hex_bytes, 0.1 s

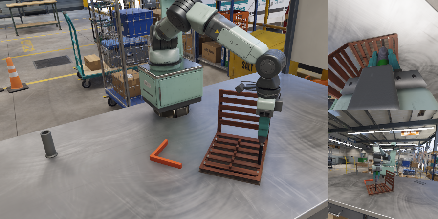R 297 484 792, 0 100 0, -40 0 -92, 30. Camera 656, -3 44 90, 100 6 0

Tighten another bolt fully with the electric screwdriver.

800800800800800800FFF
